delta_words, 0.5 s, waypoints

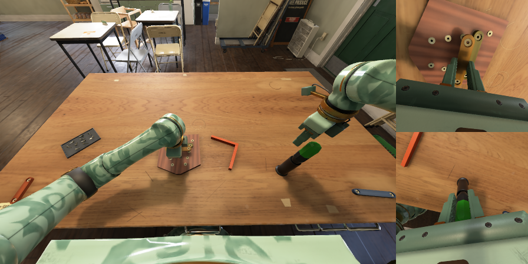R 337 360 239, 0 100 0, 86 0 51, 24. L -84 485 280, -2 96 28, -4 -28 96, 20. Base. Camera 544, 0 80 60, 100 0 0

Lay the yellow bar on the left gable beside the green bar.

R right 0 tipaway 0 L down 6 near 1 tipaway 0 close 4 B500500500
